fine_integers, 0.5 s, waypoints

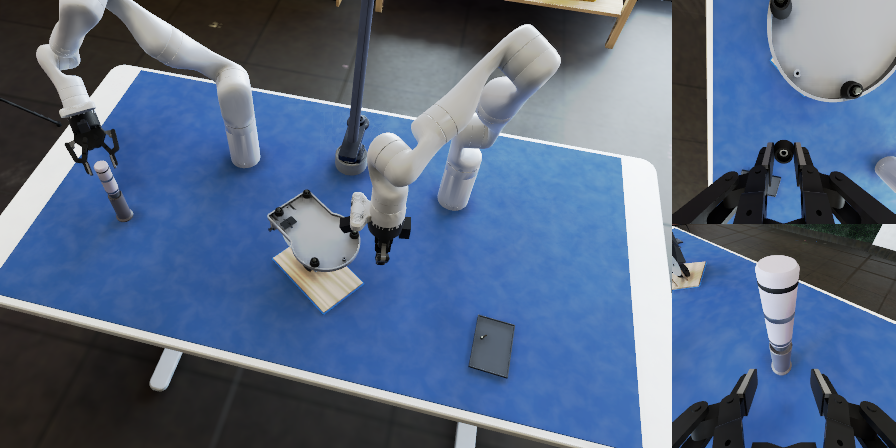R 313 -647 147, 59 49 -64, 64 -77 0, 58. L 471 170 254, 0 0 -100, -99 -17 0, 22. Camera 1166 220 1309, -57 -13 -81, -24 97 2
31316,-64704,14702,-24566,-8947,-11465,5846,47111,17031,25374,-24025,20188,51,2198

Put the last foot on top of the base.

31314,-64707,14701,-24525,-8949,-11507,5845,46744,9051,25522,-23999,20220,44,0
